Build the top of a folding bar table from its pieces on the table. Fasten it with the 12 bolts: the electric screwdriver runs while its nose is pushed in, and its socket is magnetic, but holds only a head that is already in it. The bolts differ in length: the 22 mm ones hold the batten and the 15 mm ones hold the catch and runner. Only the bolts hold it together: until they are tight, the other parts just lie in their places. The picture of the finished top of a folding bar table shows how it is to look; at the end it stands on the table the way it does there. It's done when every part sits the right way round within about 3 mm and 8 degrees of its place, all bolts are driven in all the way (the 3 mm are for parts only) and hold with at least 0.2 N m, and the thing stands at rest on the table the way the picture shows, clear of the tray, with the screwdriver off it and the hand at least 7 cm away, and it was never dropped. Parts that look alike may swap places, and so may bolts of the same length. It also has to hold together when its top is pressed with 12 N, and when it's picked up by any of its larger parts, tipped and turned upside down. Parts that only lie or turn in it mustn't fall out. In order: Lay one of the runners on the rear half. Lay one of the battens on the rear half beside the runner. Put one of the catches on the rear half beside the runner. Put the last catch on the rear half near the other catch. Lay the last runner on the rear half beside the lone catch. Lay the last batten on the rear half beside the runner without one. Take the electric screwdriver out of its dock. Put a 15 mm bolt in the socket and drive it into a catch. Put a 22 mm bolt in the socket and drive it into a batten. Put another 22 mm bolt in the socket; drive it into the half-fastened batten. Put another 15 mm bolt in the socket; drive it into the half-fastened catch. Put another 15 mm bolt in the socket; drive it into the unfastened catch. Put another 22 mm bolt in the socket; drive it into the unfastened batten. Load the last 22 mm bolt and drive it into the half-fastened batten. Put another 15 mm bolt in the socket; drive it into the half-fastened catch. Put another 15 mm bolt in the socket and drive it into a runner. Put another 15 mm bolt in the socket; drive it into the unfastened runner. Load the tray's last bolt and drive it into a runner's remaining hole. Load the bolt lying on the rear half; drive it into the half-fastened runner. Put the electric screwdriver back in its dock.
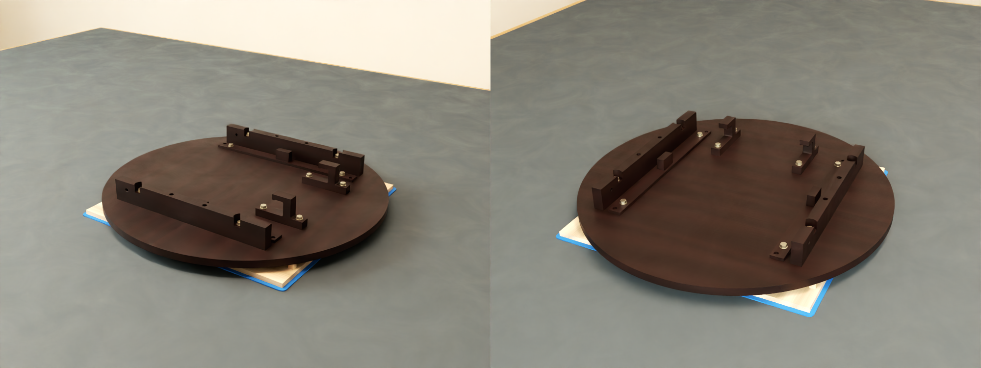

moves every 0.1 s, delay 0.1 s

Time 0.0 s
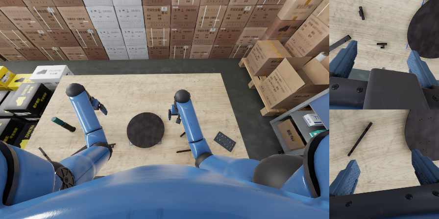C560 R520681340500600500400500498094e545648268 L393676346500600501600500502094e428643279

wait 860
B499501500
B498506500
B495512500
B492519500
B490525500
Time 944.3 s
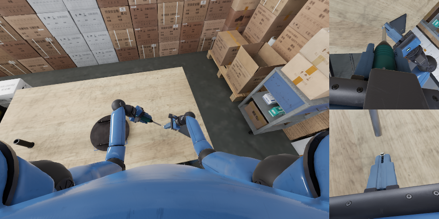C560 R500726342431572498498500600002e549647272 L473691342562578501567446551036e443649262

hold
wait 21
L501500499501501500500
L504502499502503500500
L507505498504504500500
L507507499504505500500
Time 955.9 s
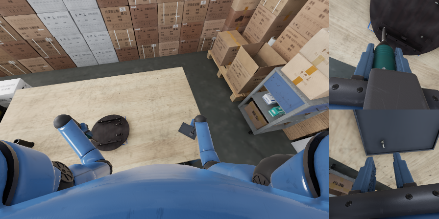C560 R561735345509598519409500542034e553650259 L373700316500600500586500551036e430648260

hold
L500500500
L500499500
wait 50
R500500500500500500476
R500501500 L501500499
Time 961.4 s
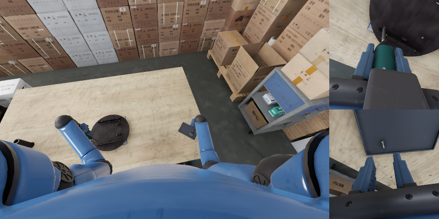C560 R561735345509598519409500542034e553650259 L373702316500600500586500551036e430648260

R500502500 L503502499
R500505500 L503503499
R500507500 L501503499
R500510499 L500503500
R500512499 L500502500
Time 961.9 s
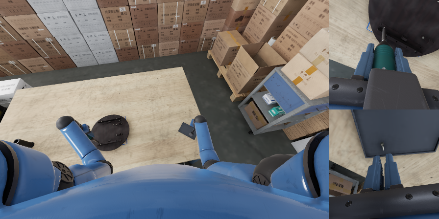C560 R561738345509598519409500542010e553650260 L374704316500600500586500551036e431648260

R500511500 L500501500
R500508501 L500501500
R500506500500499500500 L500501500
R500504499
L501500499
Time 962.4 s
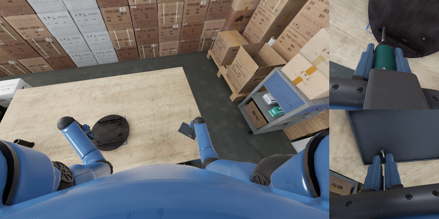C560 R561743345509598519409500541010e553649262 L374705316500600500586500551036e431648260

L501501499
hold
L500499500
hold
hold
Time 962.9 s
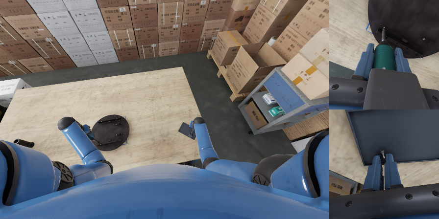C560 R561743345509598519409500541010e553649262 L374706316500600500586500551036e431648259

hold
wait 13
R500501500 L500500500
R500502500 L500501500
R500503500500500500503 L500502500
R500503500500500500503 L500503500
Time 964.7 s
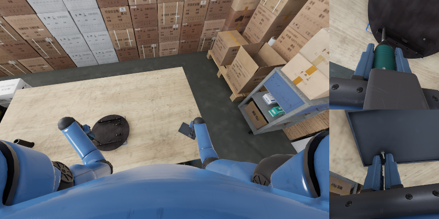C560 R561744345509598519409500541010e553649263 L374706316500600500586500551036e431648260

R500502500500500500503 L500503500
R500501500500500500495 L501503500
L501504500
R500500500 L501504499
L500504499
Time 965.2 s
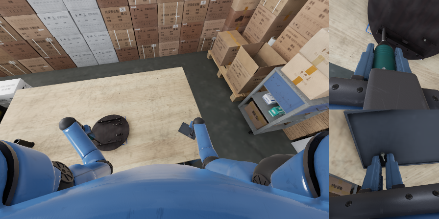C560 R560745345509598519409500541013e553649264 L373708316499600500586500551036e430648260

L500504500
R499500499 L501504500
R499499497
R498500496499500501500
R498501496496500502500
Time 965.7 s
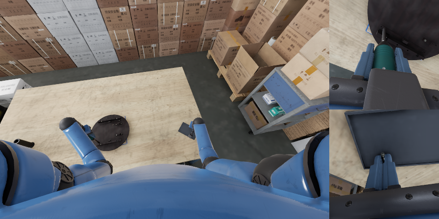C560 R560745345509598519409500541005e553649263 L373708316499600500586501551036e430648260

R499501498493500503500 L500504500
R499501499490500504500
R499502500490500505500
R500502501493500504500
R500501500496500502500
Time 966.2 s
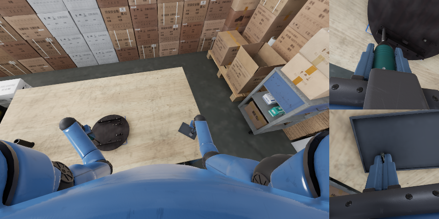C560 R559745343502600506409500541005e554648270 L373708316500600500586500551036e430648260

R500501500 L501504499
hold
hold
R500501500500500500495
hold
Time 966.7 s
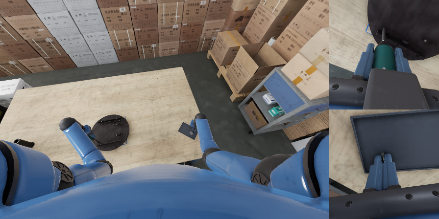C560 R560745344500600502409499541004e554647273 L373708316500600500586500551036e430648260

hold
hold
hold
hold
hold
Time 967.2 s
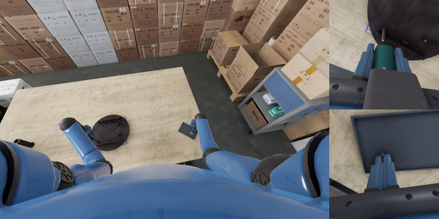C560 R560745343500600502409499541002e554647273 L373709316499600500586500551036e430648260

hold
hold
hold
hold
hold
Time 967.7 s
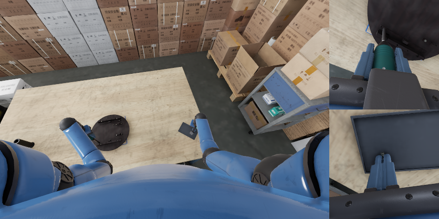C560 R560745343500600502409500541002e554647273 L373709316499600500586500551036e430648260

hold
hold
hold
hold
hold
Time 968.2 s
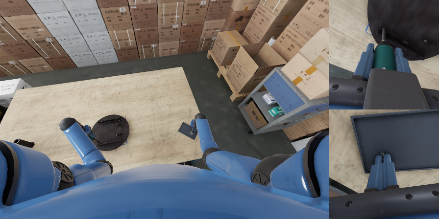C560 R560745343500600502409500541002e554647273 L373709316499600500586500551036e430648260

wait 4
R499500501
R499497500
R499493500
R499486500 L500503499
R497481500499502501500
R490481497496507502500
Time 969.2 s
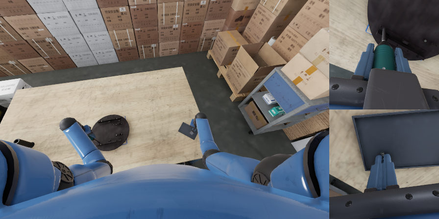C560 R559742343500600502409499541002e554648270 L373709316500600500586500551036e430648260

R479483497493512504500
R466486497489518507500 L501504500
R456489498486523511500
R451491498486526513500
R449491498487527514500
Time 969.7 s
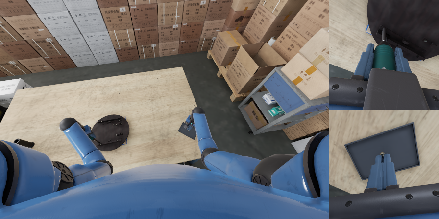C560 R545734342488599488424499564002e552647274 L373709316499600500586500551036e430648260

R446491497488528516500 L500503499
R445491498490529518500
R447491500492528518500 L500504499
R451491501494526518500
R455492502496524517500 L501503500
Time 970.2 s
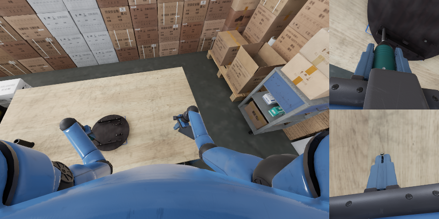C560 R514728341448584485471499596002e550646276 L373709316500600500586500551036e430648260

R463494503497520514500
R475496503498514510500
R486498501499508506500
L501504499
hold
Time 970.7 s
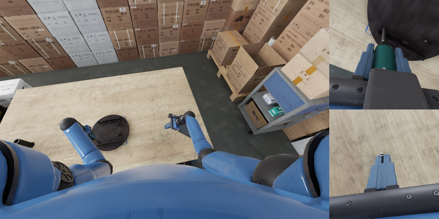C560 R500726342431573498497500600002e549647272 L373709316500600500586500551036e430648260

R500500500
L500504500
hold
hold
hold
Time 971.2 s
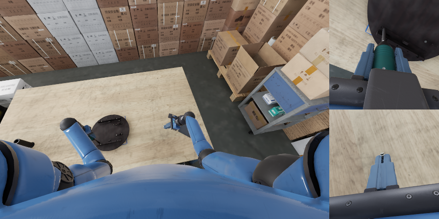C560 R500726342431572498498500600002e549647272 L373710316500600500586500551036e430648260

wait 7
R499500501500501500500
hold
hold
R500500500 L501503499
L501501499
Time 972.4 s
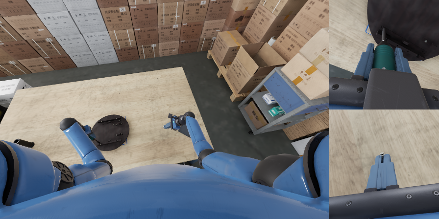C560 R499726342431572499499500600002e549647272 L373710316500600500586500551036e430648260

L501498499
L501492500
L502485500500500499500
L509477502500500497500
L517478504500500496500
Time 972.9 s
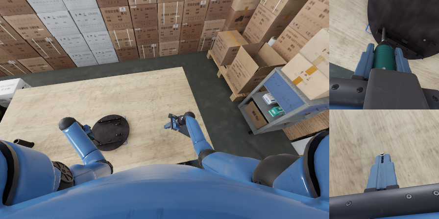C560 R500726342431572499499500600002e550647271 L375705316501600500586499551036e431648259

L527483506500500495500
L536489509500500494500
L543493511500500492500
L548496512500500490500
L550496513500500490500
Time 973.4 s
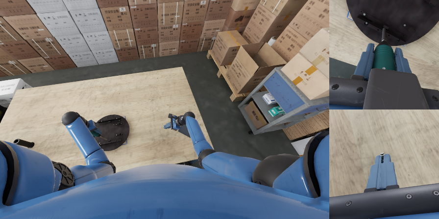C560 R500726342431572499499500600002e549647271 L390698320510599500585491551036e434649259

L550496513500500490500
L551495512500500489500
L551495513501500489500
L550495514501500490500
L550495514500500490500
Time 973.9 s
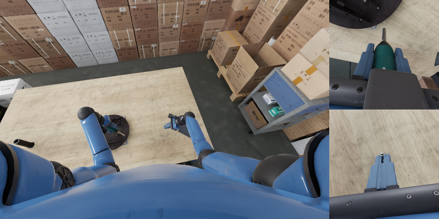C560 R500726342431572499499500600002e549647271 L420696328531595500582474551036e439650257

L550495513500500490500
L550495513501499490500
L548495513501499490500
L546495513500500490500
L547495513500500490500
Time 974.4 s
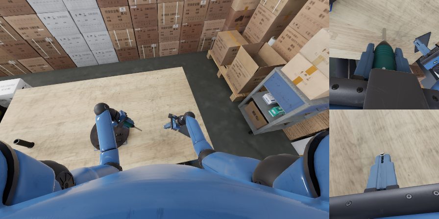C560 R500726342431572499499500600002e549647271 L447694335547588501576459551036e441650259

L547495512501500490500
L543495512501500490500
L537495511500500492500
L526496507500499494500
L515497504
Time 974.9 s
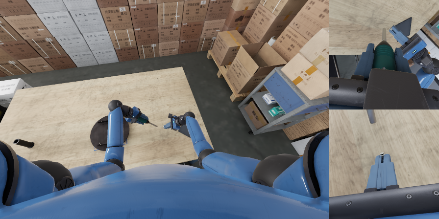C560 R500726342431572499499500600002e549647271 L469692341559580500569449551036e443649262

L506498502
hold
L500499500
hold
hold
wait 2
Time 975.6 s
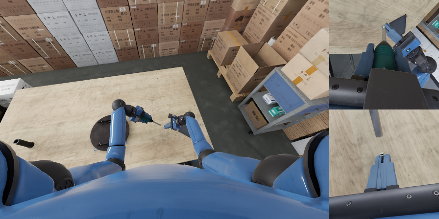C560 R500726342431572499499500600002e549647271 L473692342562579501567447551036e443649262

hold
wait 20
L502501499501502499500
L504503499503504499500
L506505499504505500500
L507507499504505500500
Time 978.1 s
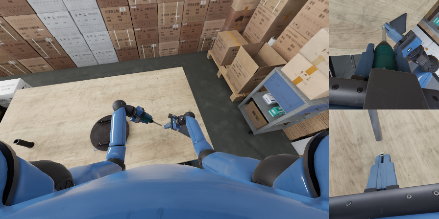C560 R500726342431572499499500600002e549647271 L474693342562578501569445547036e444649262

L507507499504505500500
L506506499505506500500
R500499499 L504504500505506500500
L502502500504505500500
L502501500504505500500
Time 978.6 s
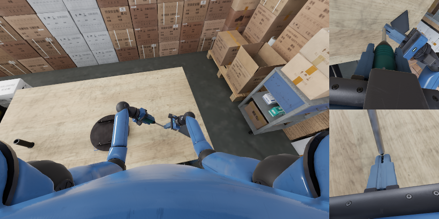C560 R500725342431572499499500600002e549647271 L477697342562578501573442535036e444649262

L502501500504505500500
R500499500 L501500500507508500500
L501500499511514500500
L501500499513517500500
L501500499514517500500
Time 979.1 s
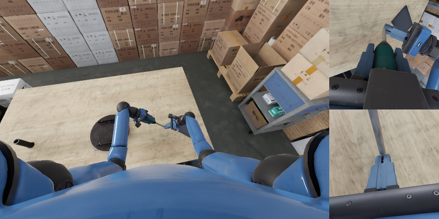C560 R500726342431573499499500600002e549647271 L478697342562578501578438508036e444649262

L501500500514517501500
L501500500514518501500
L501500499514518500500
L501500499514517500500
L501500499513517501500
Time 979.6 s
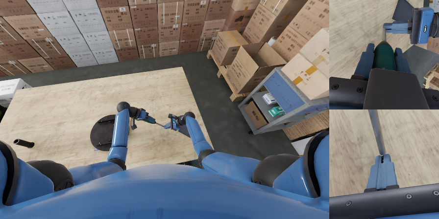C560 R500726342431573499499500600002e549647271 L478697342562578501575441470036e444649262

L501500499513518501500
L501500499514518500500
L501500499514518500500
L501500499514517501500
L501500499514517501500
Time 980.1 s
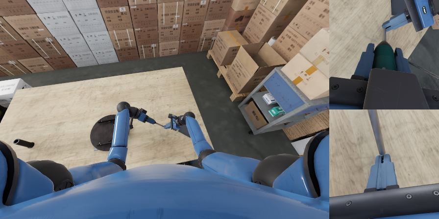C560 R500726342431573499499500600002e549647271 L478697342562579501559455433036e444649261

L501500499510513500500
L502501500504506500500
L502502500
hold
hold
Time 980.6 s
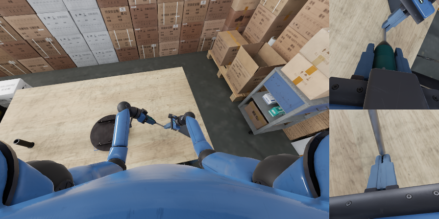C560 R500726342432573499499500600001e549647271 L478697342561579501547464420036e444649262

hold
hold
hold
hold
R499498500
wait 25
L501500499499499500500
L500499498498497500500
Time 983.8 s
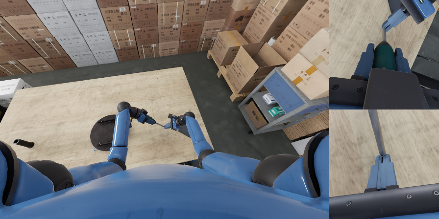C560 R500726342431573499499500600001e549647271 L478697342561579501547464420036e444649262

L500498498496495500500
L499498499495494500500
L499498499495494499500
L500499500496495499500
L501499500496495500500
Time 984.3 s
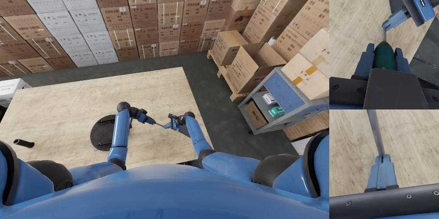C560 R500725342431572499499500600001e549647271 L478697341561579501554459426036e444649261

L502500500496494500500
L502500500494493500500
L501500500490488500500
L500500499487484499500
L500501499486482499500
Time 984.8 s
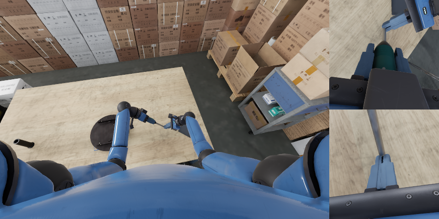C560 R500726342431573499499500600001e549647271 L478697342561579501564451440036e444649262

L500500500486481500500
L500500500486482500500
L501500500486482499500
L501500499485481499500
L500500499485481500500
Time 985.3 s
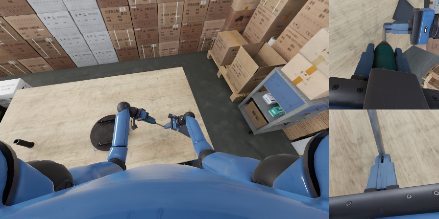C560 R500726342431573499499500600002e549647271 L478697342562579501577440480036e444649262

L500500499486482500500
L500501499486482499500
L500500500486482499500
L501500500485482500500
L501500500485482500500
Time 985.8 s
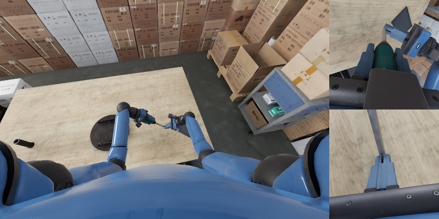C560 R500726342431573499499500600002e549647271 L478697342562578501576440525036e444649261

L501500499488484499500
L501500499494491499500
L501500499
hold
L501500500500500500500
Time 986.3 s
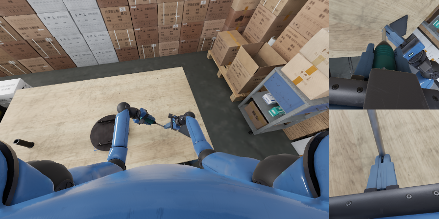C560 R500726342431573499499500600002e549647271 L478698341562578501567446551036e444649261

hold
hold
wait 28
R499500500500500500514
R499500500500500500512 L501499500
L500498500
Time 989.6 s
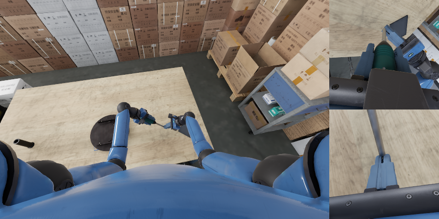C560 R500726342431573499499500600002e549647271 L478698342562579501567447552036e444649261

R500499499
hold
L499497500
L497495500
L494492499
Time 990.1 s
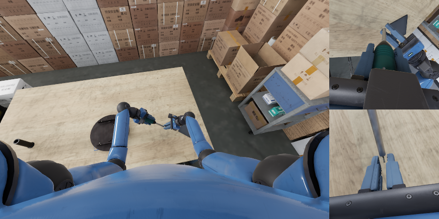C560 R500726342431573499499500600014e549647271 L478697342562579501567446551036e444649261

L489490498500500501500
L481491497500500503500
L474493494500500506500
L464496491499500510500
L456499488499500513500
